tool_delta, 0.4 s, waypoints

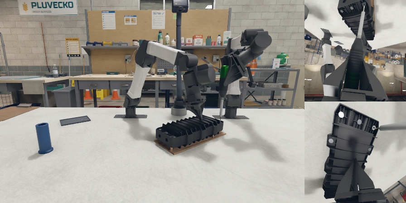R 210 226 682, 21 97 -14, 86 -25 -45, 2. L 309 83 711, -83 56 -8, 8 -4 -100, 35. Camera 312, 0 22 98, 100 0 0

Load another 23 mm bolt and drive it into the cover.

R500500500500500500501 L500500500500500500490
